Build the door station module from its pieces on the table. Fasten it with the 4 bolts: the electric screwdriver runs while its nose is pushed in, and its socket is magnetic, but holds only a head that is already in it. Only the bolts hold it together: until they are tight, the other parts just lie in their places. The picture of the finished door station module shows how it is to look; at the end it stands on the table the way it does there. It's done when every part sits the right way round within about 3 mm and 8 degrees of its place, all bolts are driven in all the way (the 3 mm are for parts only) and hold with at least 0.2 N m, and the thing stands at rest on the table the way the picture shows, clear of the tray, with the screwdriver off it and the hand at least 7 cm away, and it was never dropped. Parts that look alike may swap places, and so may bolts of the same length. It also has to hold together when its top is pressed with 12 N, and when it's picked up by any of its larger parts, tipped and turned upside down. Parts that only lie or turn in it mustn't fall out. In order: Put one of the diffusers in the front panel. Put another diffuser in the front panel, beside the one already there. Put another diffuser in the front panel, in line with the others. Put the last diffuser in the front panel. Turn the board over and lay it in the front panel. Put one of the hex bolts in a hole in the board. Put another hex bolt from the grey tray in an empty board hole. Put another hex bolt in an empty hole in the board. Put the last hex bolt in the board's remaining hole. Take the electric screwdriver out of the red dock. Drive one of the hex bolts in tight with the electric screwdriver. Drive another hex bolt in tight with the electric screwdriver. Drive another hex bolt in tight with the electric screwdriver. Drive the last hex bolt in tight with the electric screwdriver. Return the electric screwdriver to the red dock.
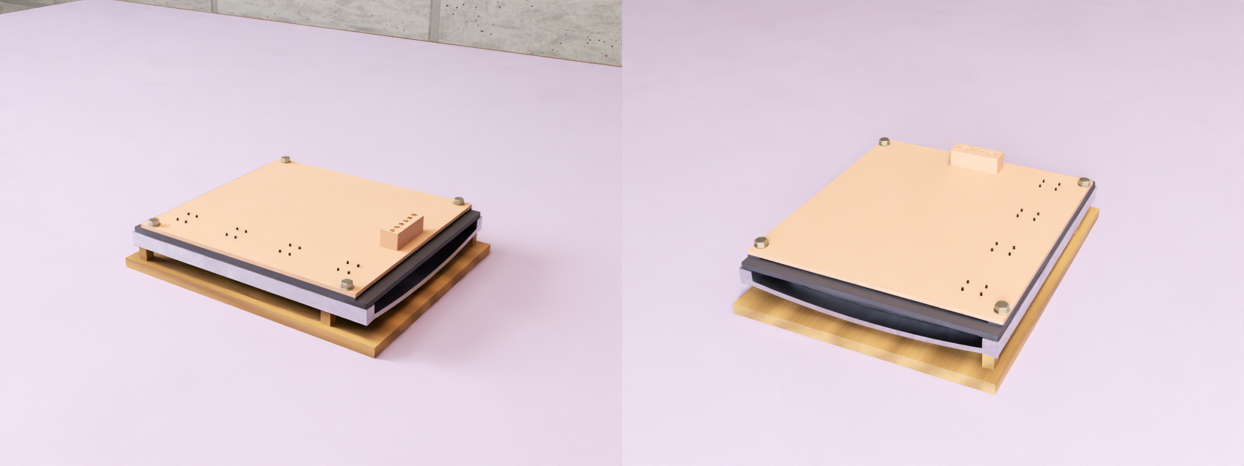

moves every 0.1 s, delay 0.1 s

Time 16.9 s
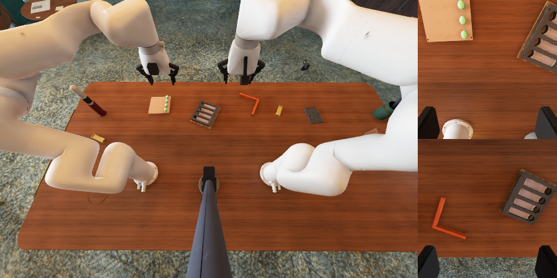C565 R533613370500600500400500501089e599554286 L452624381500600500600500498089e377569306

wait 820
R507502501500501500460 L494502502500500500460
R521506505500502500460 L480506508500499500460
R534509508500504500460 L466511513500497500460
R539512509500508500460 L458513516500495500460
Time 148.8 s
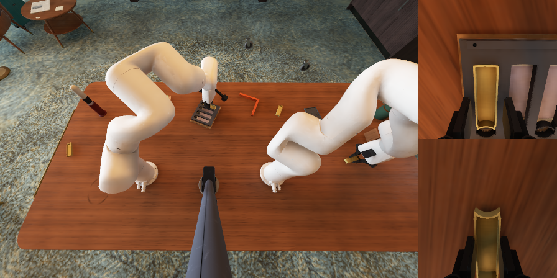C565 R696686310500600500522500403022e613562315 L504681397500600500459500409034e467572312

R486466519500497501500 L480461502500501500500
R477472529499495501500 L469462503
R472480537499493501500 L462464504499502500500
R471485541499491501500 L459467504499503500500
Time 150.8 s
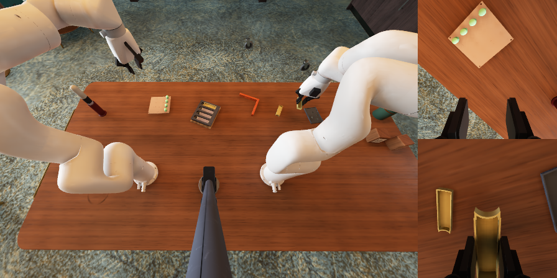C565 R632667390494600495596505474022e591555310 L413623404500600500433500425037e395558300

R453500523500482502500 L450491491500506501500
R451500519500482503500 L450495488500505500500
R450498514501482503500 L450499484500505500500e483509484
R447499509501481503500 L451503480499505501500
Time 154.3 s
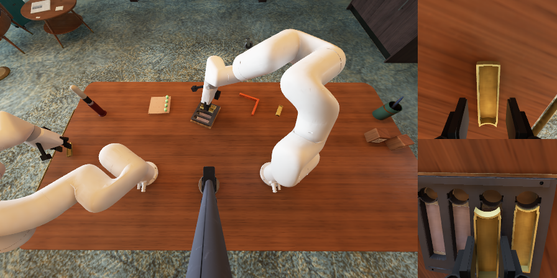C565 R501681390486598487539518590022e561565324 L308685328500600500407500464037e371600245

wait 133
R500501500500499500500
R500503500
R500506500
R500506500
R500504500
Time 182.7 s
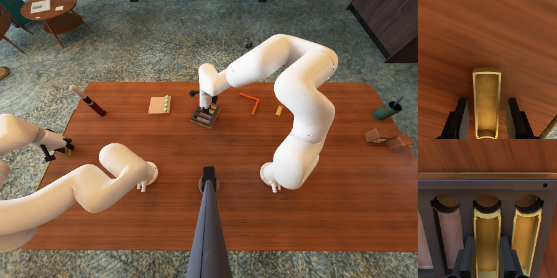C565 R501685389500600500540500592022e557565321 L308690328499600500407499464037e370601246

L500500500
hold
hold
hold
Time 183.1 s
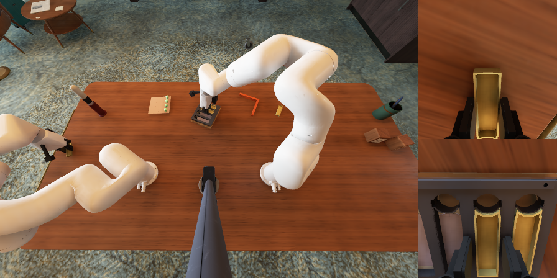C565 R501685389500600500540500592030e557565321 L308689328499600500406500465023e370601246

hold
hold
R500497500 L500496500e501502498
R500489500 L500488500
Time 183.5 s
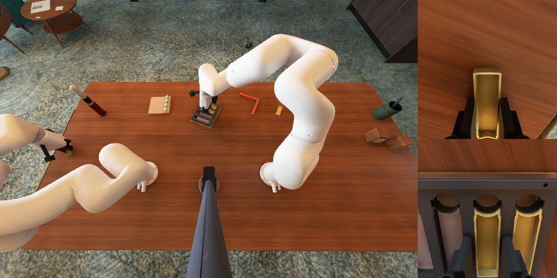C565 R501685389500600500540500592030e557565321 L308689328499600500406499465022e370601246

R503479501500501500507 L502477502500499500500
R510469501500502500500 L505467505
R524470501500506500500 L510461511500499500500
R537476501500511500500 L517459519e505485505
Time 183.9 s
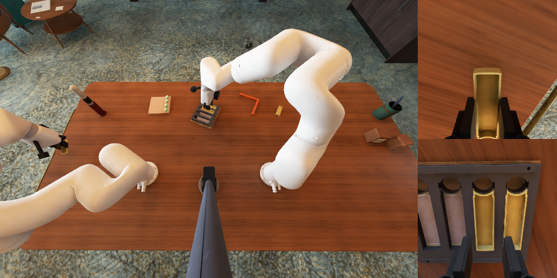C565 R505675389500600500542500591032e561562318 L309678329499600501407499464022e372598245

R547484501499516500500 L524459526500498499500
R550488501500520500500 L527463529500497499500
R550494500500523500500 L528468530501497499500
R551496501500524500500 L531469532501497500500
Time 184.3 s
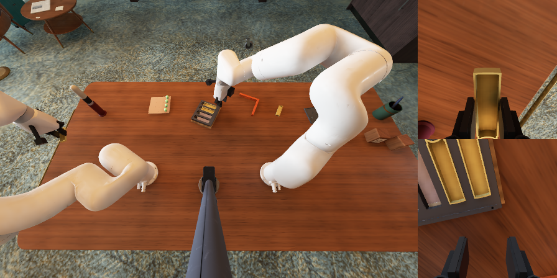C565 R525669389500600500564500577038e571557310 L319662340499600501408500461022e374591248

R552498503499523500500 L531470532501496500500e499488512
R552499502499523500500 L533471535501495499500
R552499502500524499500 L532473534501494499500
R552501501500524499500 L532473535502495499500
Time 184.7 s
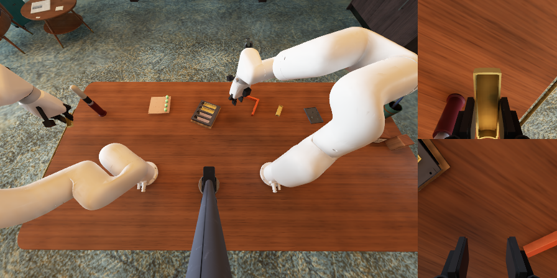C565 R547668390499600500587500550038e579554305 L333649354499600503411501454022e374585253

R550502501500523500500 L531475533501495499500e497488518
R553503500500523500500 L532475535501494499500
R552502500500523500500 L532475535501494500500
R552503500500523499500 L532475535502495500500
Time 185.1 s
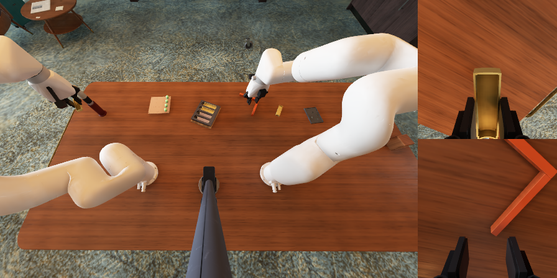C565 R569669390500600500599500517038e585553301 L347638369500600504415502447022e374579262

R552504501500523500500 L533475534502495499500e501487524
R552505502500523500500 L534476534502494499500
R551507502500523500500 L534477532501494499500
R549508501500522499500 L537478532502495499500e507487526
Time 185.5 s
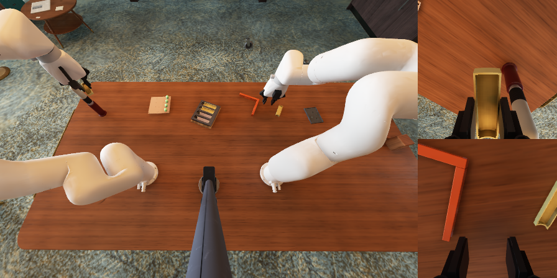C565 R592671390499600500598501482038e588553300 L361628383500600507420504440022e375572273

R550513501500520499500 L540481531502495500500
R546519502500515500500 L543484528501495500500
R533526501500509500500 L545488524501495499500e511489520
R520530500 L547492521502494499500
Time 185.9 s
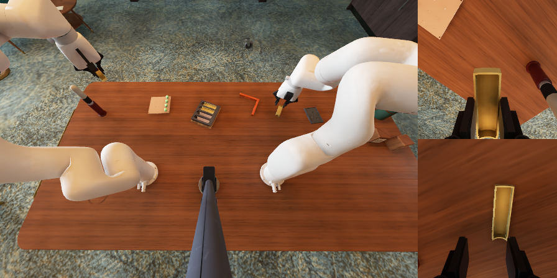C565 R612677391500600500590500457038e588555307 L379620396499600508425505434022e380566283

R506524500500501499500 L549498517502494499500
R501512500 L553502513502495499500e512492512
L552507508502495499500
L552510504502495499500e509495506
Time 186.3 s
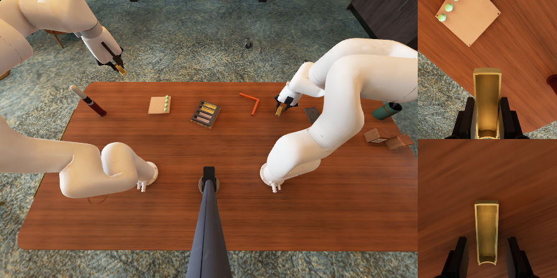C565 R615685391500600500589500455038e586557316 L401619402500599510431508428022e386562290

L552515499501495499500
L550518495501494499500
L547520492502494499500e505498501
L545522490502495499500
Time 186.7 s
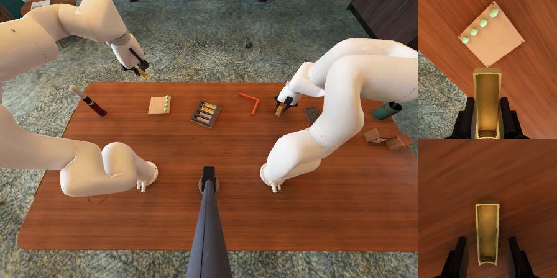C565 R615685391500600500589500455038e586557316 L423626401500599512437509423022e391559292

L545523488502495499500
L547525487502495499500
L546525487502495498500e510496506
L545524487501495498500
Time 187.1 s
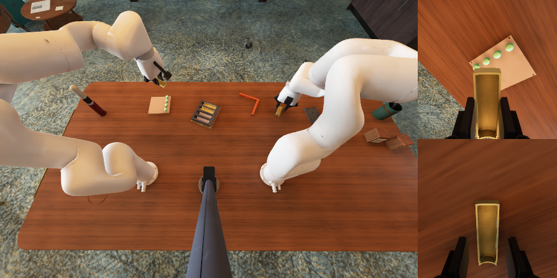C565 R615685391500600500589500455038e586557316 L443636396500599514444512418022e395557293

L545524488501494498500
L546525487502495499500
L544525487502495499500
L545526488502495499500
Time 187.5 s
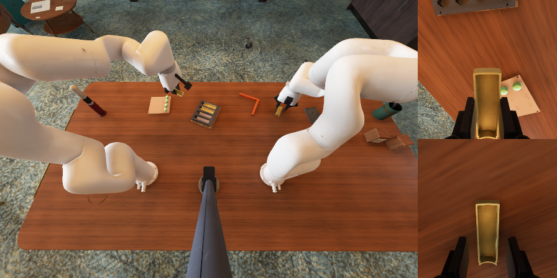C565 R615685391500600500589500455038e586557316 L463647390500599516451514414022e403555297

L545527488501496498500
L543527488501497498500
L542530488501497499500
L541532489501498499500
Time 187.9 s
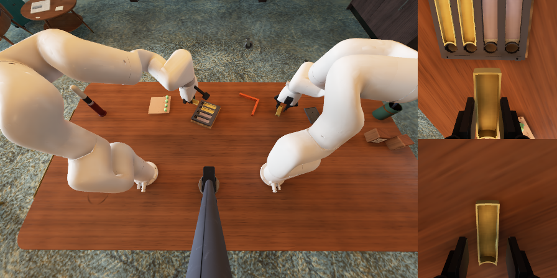C565 R615685391500600500589500455038e586557316 L482659385500599517456516411022e418553301

L537534491501499499500
L529536493501499499500
L519534495e538509504
L509528498
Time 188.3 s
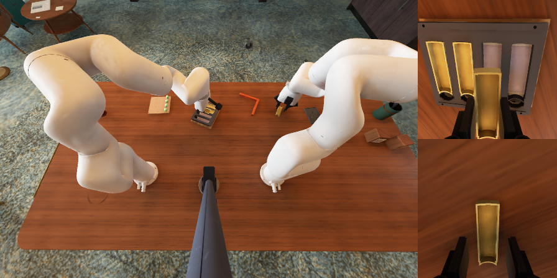C565 R615685391500600500589500455038e586557316 L496674380500598517459516410022e437556305

L502516502
L499508501
hold
hold
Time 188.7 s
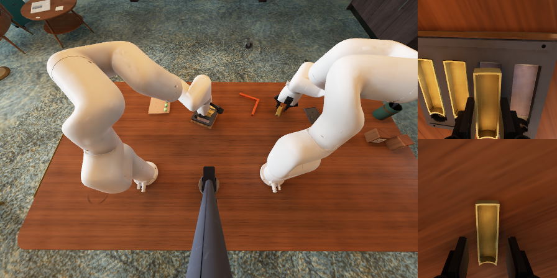C565 R615685391500600500589500455038e586557316 L497680380501598518459517411022e445558306

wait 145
L500501500
L501504500
L501506500
L500505500
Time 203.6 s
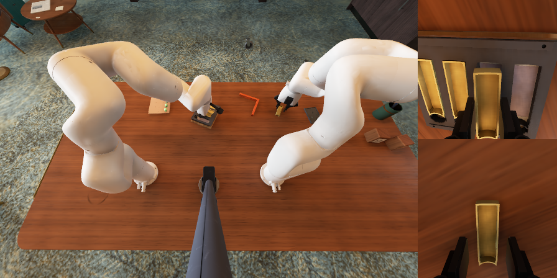C565 R615685391500600500589500455038e586557316 L497681380501598518459517411022e446558306

L500503501
L500502499
L500501499499500501500
L500502499495500501500
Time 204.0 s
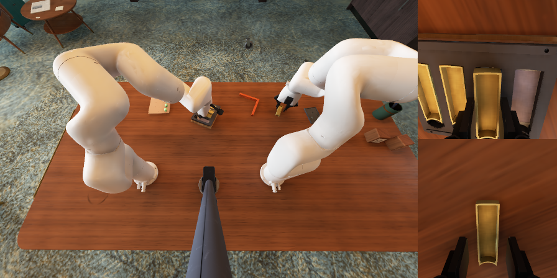C565 R615685391500600500589500455038e586557316 L498683380501598518458517411022e447559306

R500502500 L501502500492500501500
R500506499 L501502500491500500500
R500509499 L501502500492500500500
R501509499 L501503500492500500500
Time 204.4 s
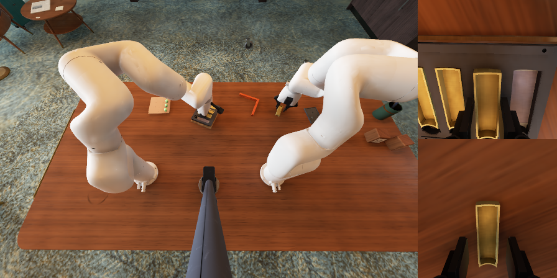C565 R615686391500600500589500455038e586557317 L498683380499600509459508409022e448560309

R500508500 L501503500494500500500
R500507500 L500502500497500500500
R500504500e496502504 L500501500499500500500
hold
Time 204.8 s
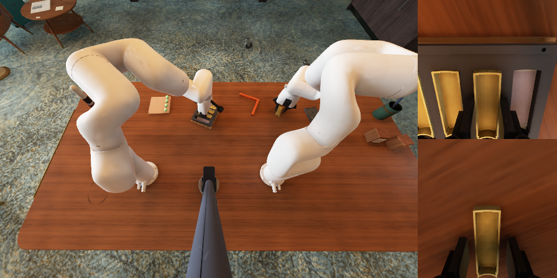C565 R615690391500600500589500455038e585558320 L498684381499600500459500409022e450561311

hold
R500500500
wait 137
R500500500500499500476 L500501500500500500514
L500501500500500500508
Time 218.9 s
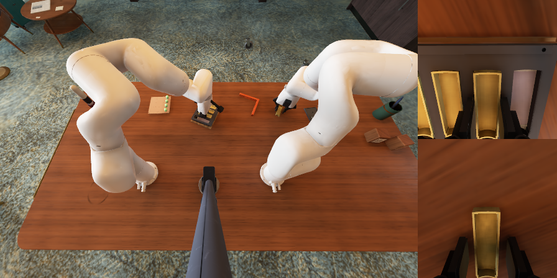C565 R615690391500600500589500455038e584559320 L498684381499600500459500409022e450561311

hold
hold
hold
hold
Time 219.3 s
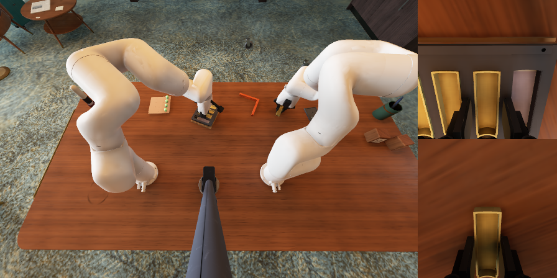C565 R615690391500600500590500456023e585559320 L498684381499600500459500409030e450561311

hold
hold
R500499500 L500499500
R500492500 L500493500
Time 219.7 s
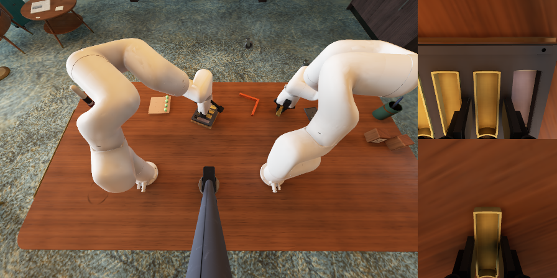C565 R615690391500600500590500456023e585559320 L498684380499600500459500409030e450561311

R499483500500501500500 L499484501
R496471501500502500500 L495473504500503500500
R489464501500503500500 L488468506499507500500
R475462503501507500500 L475469511499513500500
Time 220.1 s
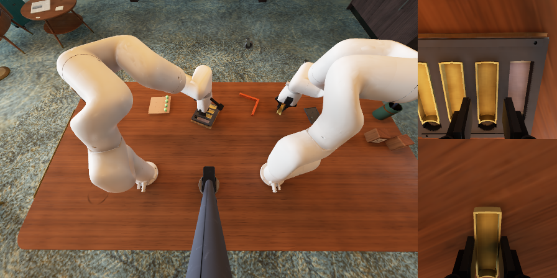C565 R614683390500600500589500455022e586556314 L497678381499600500457500410030e446559309

R461468502501512500500 L463475515498519500500
R451479502501516500500 L455484517498523500500
R450487503502519501500 L455490518498524499500
R446493503502520501500 L452495519498524499500
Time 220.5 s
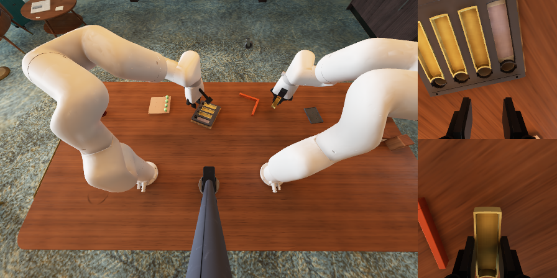C565 R600670392501600502580501440022e589554301 L483667387500600498435499424030e435556308

R446496503503521501500 L451498520498525499500
R446499500503520502500 L453500519498525499500
R447499498503520502500 L453502519498525499500
R447499496503521502500 L452505519499525499500
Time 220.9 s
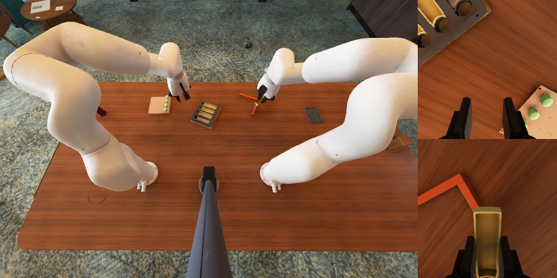C565 R577668393501600506559505419022e587553299 L462666395500600496412498453030e431555310

R446499494503521502500 L454509518499524499500
R446499491502521502500 L457518516499522499500
R447499490502521502500 L462524514499518499500e513509521
R449499488503521503500 L476529507499511499500
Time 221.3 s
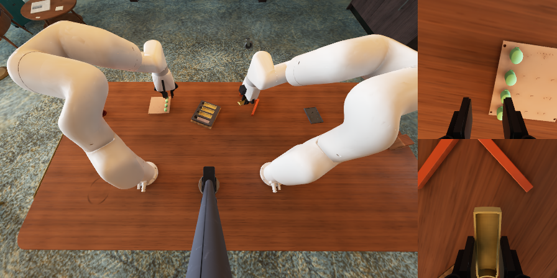C565 R553667390501600510531509405022e584553299 L442670404500600494401499487030e432557315

R446499486503521503500 L490529502500505500500
R447498485503521503500 L498519498
R448499484503521503500 L500507499
R449501482503521503500
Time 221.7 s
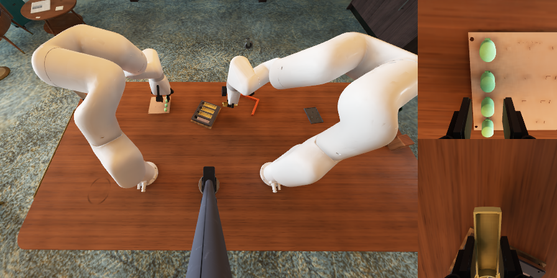C565 R531667385501599513499513401022e580554300 L436681405500600492400500497030e437561322

R448501481502520504500
R451505482502518503500
R451509483502516503500
R461516486502510502500
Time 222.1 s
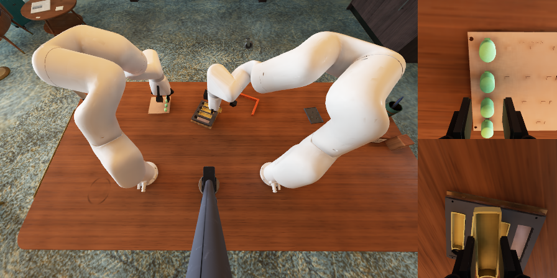C565 R509668377501599517470516406022e574555304 L436681405500600493400500497030e437561322

R470522489501506502500e473508506
R480524493e471508500
R490522497501501501500
R498517501
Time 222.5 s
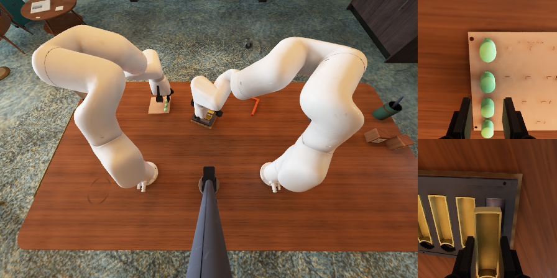C565 R495676372501598518460517410022e563558307 L436681405500600493400500497030e437561322

R501509500
hold
hold
R501500500
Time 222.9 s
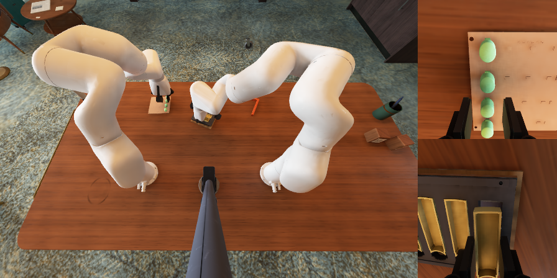C565 R494681372500598519459517410022e559560308 L436681405500600493400500497030e437561322

hold
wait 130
R499501500
R499504500500500499500
R499506499e492503498
